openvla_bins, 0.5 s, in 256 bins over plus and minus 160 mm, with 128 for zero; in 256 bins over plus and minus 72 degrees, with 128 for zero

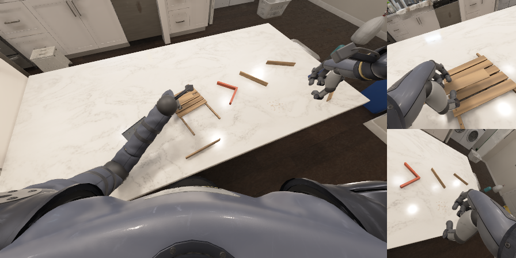R 392 -129 430, 1 46 89, 19 -87 45, 17, tips 17 25 107, 17 69 108, 7 44 74, -10 40 66, -22 39 59. L -83 -133 669, 28 19 94, 54 78 -32, 12, tips 18 -28 107, 18 -64 108, 6 -45 63, -10 -43 56, -22 -42 51. Base. Camera 596, 0 -47 -89

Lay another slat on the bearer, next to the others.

128 128 128 128 128 128 45 128 128 128 128 128 128 128 128 128 128 128 128 128 128 128 194 145 132 128 126 126 0 128 128 128 128 128 128 128 128 128 128 128 128 128 128 128 128 128 128
